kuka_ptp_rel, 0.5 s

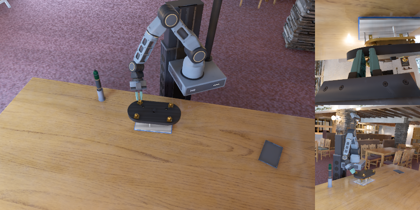R joints 92 31 122 69 44 39, 168 -400 109, 64 -13 -76, 18 98 -2, 12. Torso joints 480. Base. Camera 1112 -624 1088, -64 23 -73, 33 94 1

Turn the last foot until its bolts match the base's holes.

PTP_REL {A1 1.48, A2 -1.73, A3 0.40, A4 -2.31, A5 1.15, A6 1.40}
